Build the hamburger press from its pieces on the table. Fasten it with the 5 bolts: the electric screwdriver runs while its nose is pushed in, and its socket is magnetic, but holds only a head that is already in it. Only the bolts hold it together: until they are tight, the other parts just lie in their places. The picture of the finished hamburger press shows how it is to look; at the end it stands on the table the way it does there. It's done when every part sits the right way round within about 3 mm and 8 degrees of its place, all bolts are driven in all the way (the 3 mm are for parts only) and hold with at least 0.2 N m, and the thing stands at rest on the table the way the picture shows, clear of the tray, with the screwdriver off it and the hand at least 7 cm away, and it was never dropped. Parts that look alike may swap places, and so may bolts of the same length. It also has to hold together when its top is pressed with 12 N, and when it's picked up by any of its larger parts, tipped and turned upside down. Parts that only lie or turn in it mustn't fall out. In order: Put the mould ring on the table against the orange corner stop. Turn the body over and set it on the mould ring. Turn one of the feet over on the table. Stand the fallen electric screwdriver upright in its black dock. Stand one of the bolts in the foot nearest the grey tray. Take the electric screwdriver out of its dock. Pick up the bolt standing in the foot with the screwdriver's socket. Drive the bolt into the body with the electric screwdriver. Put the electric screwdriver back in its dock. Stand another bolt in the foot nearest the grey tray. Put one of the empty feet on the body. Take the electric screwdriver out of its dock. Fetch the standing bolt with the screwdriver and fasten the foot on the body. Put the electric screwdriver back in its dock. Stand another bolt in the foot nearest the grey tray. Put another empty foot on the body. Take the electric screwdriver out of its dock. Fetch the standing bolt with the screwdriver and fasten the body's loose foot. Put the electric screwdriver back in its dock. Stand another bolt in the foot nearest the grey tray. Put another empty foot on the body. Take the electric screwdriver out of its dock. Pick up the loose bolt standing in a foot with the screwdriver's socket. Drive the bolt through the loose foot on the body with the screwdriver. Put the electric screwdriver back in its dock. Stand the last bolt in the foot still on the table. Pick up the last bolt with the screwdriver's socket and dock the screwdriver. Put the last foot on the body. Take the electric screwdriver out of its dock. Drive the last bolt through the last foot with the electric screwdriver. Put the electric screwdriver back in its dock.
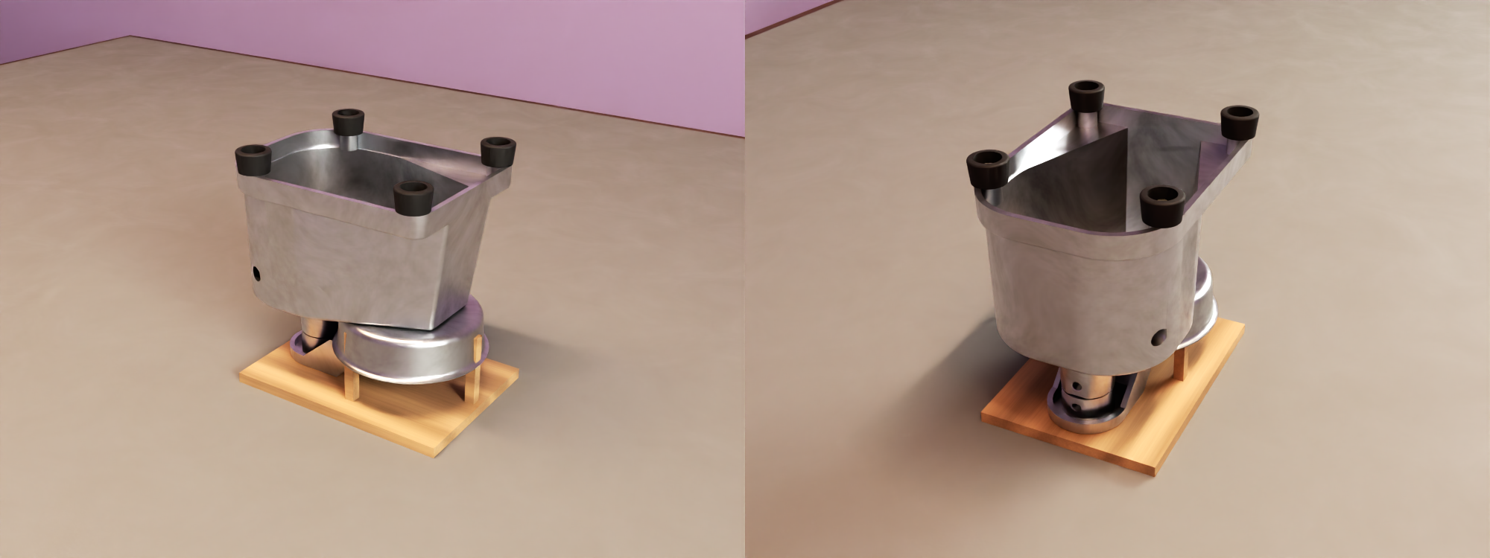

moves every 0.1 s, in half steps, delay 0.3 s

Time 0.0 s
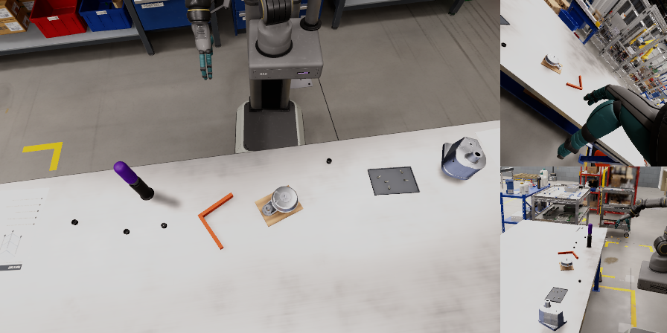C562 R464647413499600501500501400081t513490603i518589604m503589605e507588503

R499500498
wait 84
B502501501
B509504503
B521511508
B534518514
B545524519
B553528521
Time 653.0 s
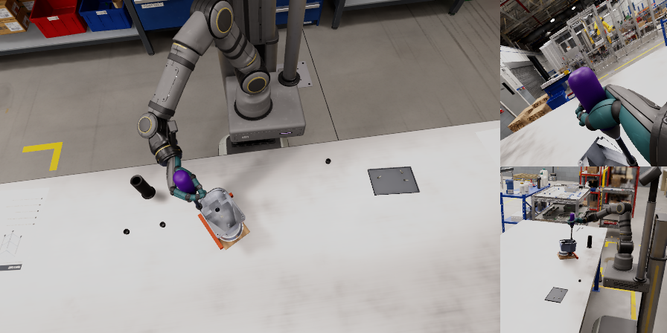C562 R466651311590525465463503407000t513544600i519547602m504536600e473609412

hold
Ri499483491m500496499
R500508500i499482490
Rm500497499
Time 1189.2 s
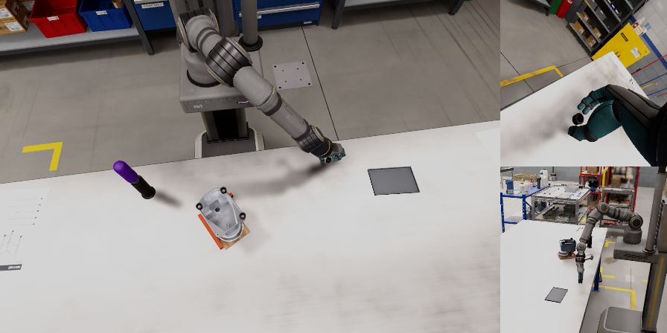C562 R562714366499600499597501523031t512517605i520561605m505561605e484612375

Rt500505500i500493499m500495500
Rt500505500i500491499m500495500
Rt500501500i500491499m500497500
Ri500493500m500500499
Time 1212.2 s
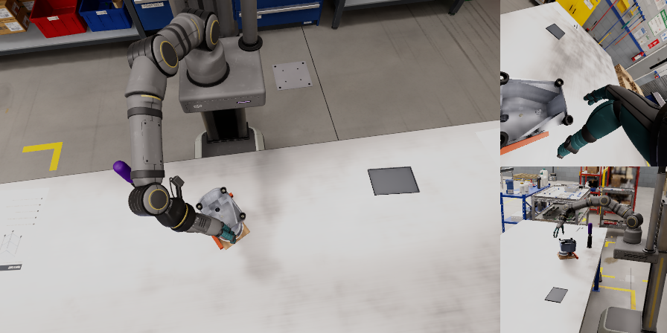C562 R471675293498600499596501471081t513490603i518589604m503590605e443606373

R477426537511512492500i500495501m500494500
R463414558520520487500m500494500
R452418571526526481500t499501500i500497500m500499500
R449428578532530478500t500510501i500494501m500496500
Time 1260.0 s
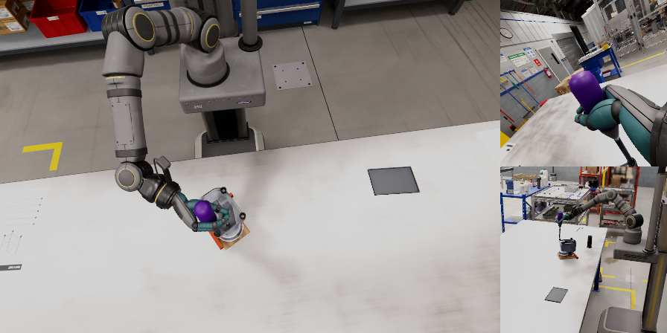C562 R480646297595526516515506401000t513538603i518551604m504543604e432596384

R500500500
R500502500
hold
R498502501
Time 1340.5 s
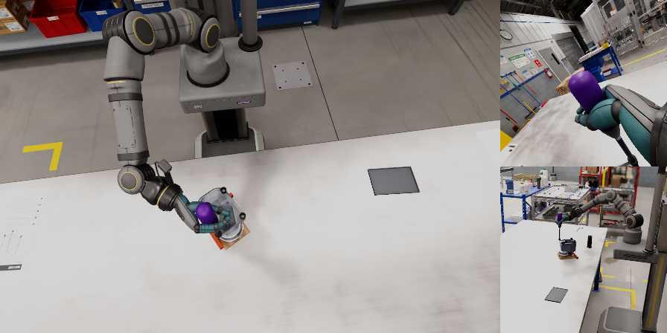C562 R481648296596524517515507401000t513539603i517550604m503543603e431598383

hold
hold
hold
hold
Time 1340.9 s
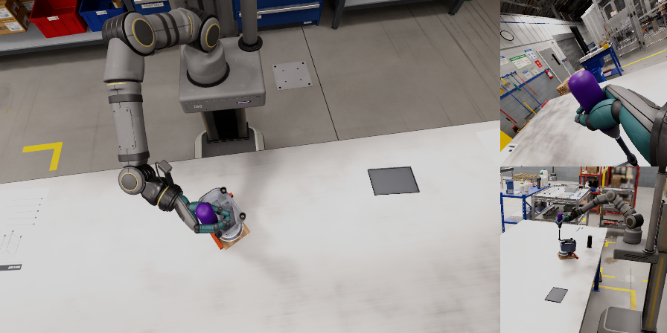C562 R480649296596524516515506401000t513539603i517550604m503543603e431599382

hold
hold
hold
Rt499506498
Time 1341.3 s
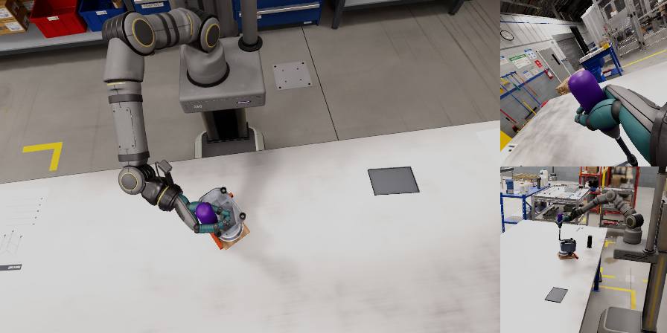C562 R480649296596524516515506401000t513538603i517550604m503543603e431599382

R499504498
R499498498
R499494498
hold
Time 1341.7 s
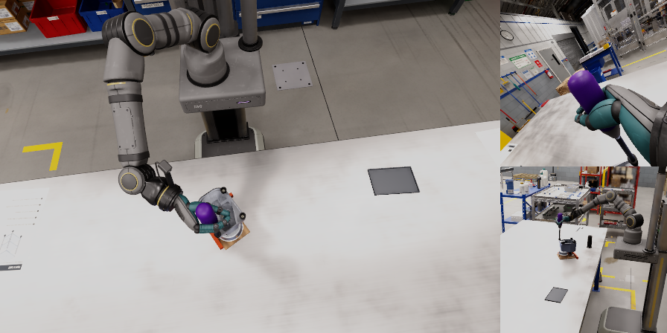C562 R480649296596524516515506401000t513538603i517550604m503543603e431599382

hold
R500498500500500500500
hold
hold
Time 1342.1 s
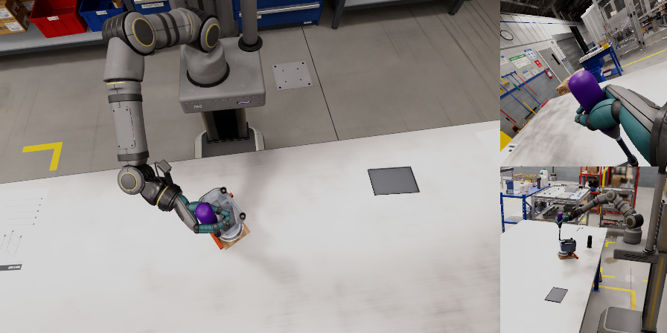C562 R480648296596524516515506401000t513539603i517550604m503543603e431598383

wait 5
R500500500t500512495i500493497m501497498
R500504500t502524487i500485493m501493496
R500506500t504532480i499480490m501490494
R500508500m500490494
Rt503528482i498483492
Rm501493496
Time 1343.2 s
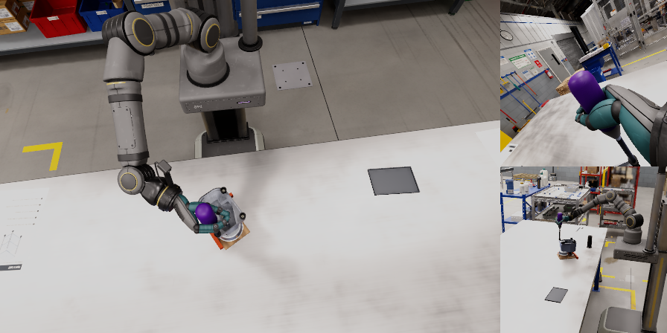C562 R480648296596523516515506401000t513540602i518548602m504542603e431598383

R499506498
R499508498t504528482
Ri499483491m502494497
hold
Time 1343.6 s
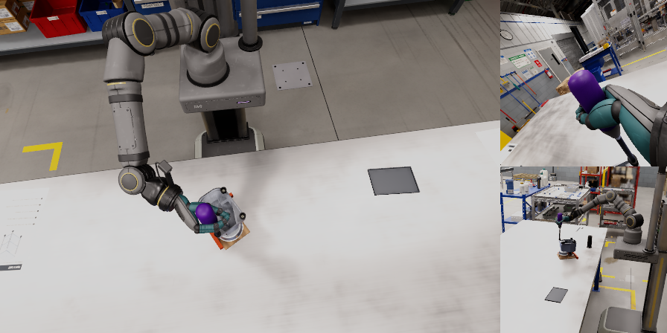C562 R481649296596524516515506401000t513542602i518547602m504540601e431599382

hold
R498508501
hold
hold
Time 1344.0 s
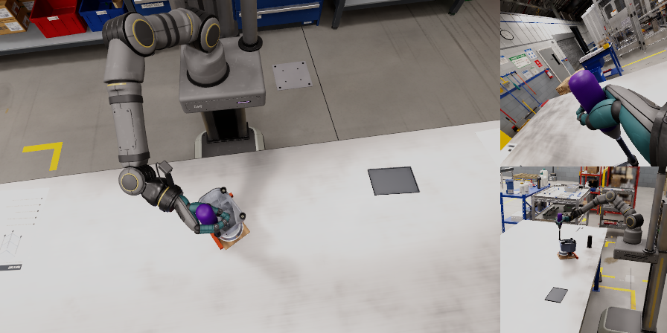C562 R481649296596524516515506401000t512543601i517547602m502539601e431599382

hold
R499508498
hold
hold
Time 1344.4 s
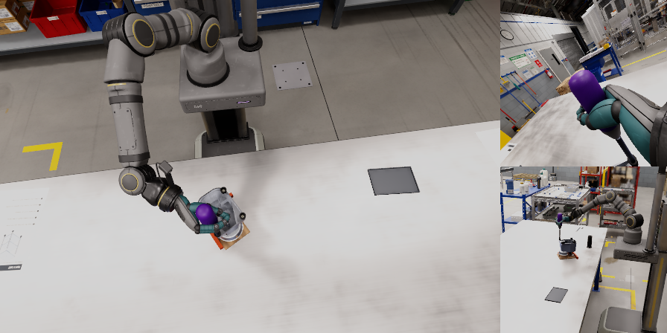C562 R481650296596524516516506401000t511542601i517547602m502539601e431599382

R498508501
hold
hold
R499508498
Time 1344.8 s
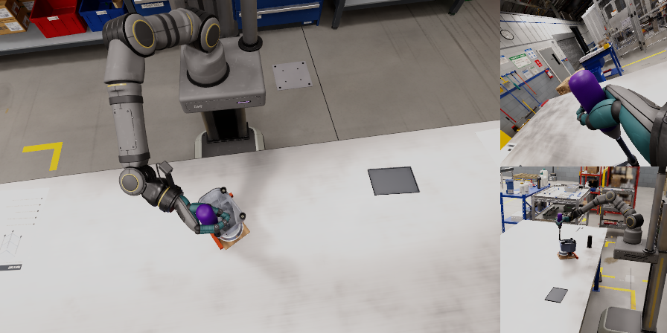C562 R481650296596524517516506401000t512542601i517547602m502539601e431599382

hold
hold
R497510499
hold
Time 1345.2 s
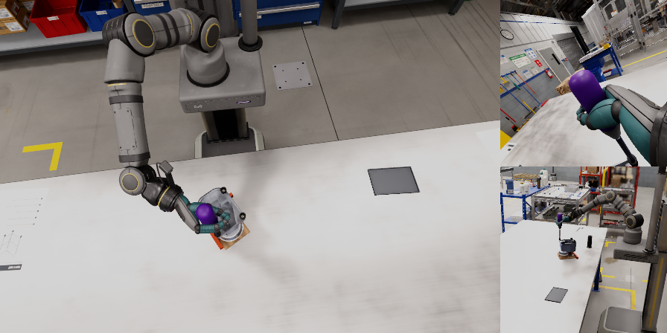C562 R481650296596524516516506401000t511542601i517547602m502539601e431599382

Rt506528482
R499508498
hold
Ri500482491
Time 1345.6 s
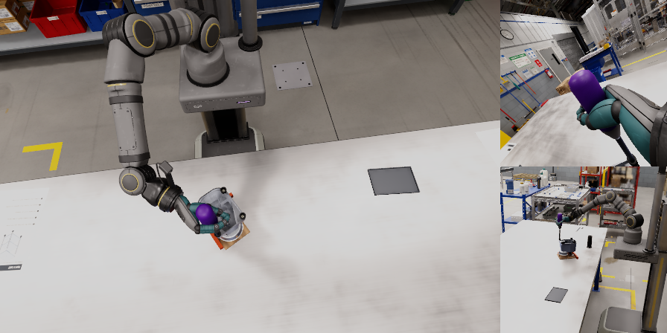C562 R481650296596524516516506401000t512542601i517547602m502539601e431599382

hold
R500510500
hold
hold
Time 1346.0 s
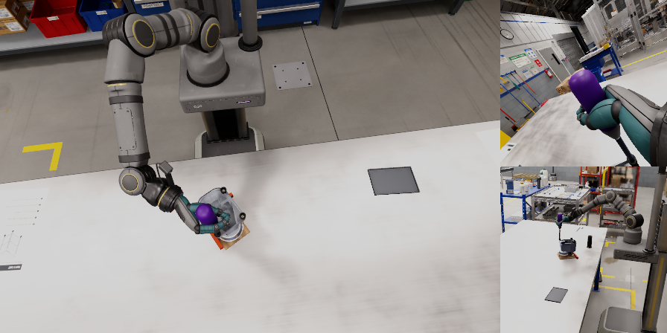C562 R481650296596525516516506401000t512542601i517547602m502539601e431599382

Rm502495498
hold
Rm501494497
hold
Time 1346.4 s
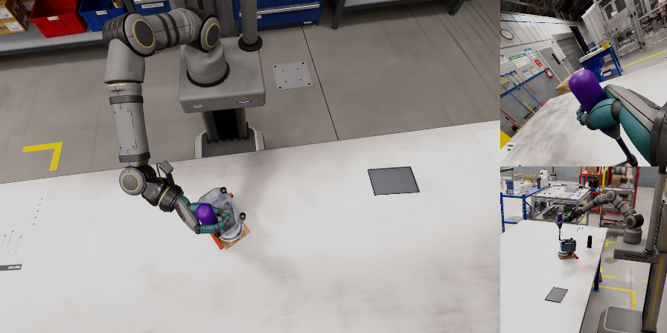C562 R481650296596525516515506401000t512542601i517547602m502539601e431599382

Rm499493496e482512501
hold
Rm500494497
hold
